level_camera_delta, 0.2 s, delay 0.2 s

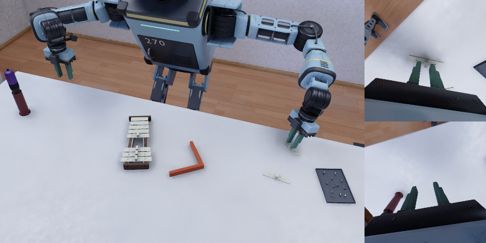R -486 792 1178, 0 100 0, 94 0 -33, 40. L 428 937 928, -24 96 -10, 39 0 -92, 22. Base. Camera 965, 0 67 75, 100 0 0

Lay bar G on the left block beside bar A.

R500500500 L497496499510500474500
